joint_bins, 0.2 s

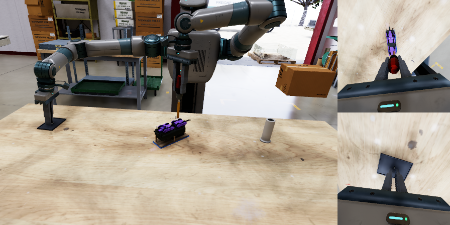R joints 67 83 -73 89 -101 85 -88, 496 -695 17, 1 -14 -99, 100 8 0, 11. L joints 119 8 -103 96 118 -79 38, 524 -66 230, -1 -1 -100, -70 -71 1, 30. Torso joints 580. Base. Camera 1369 -67 527, -90 -4 -44, -7 100 4

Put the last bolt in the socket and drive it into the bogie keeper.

128 128 128 129 128 128 129 19 128 128 128 128 128 128 128 40 128 128 128 128
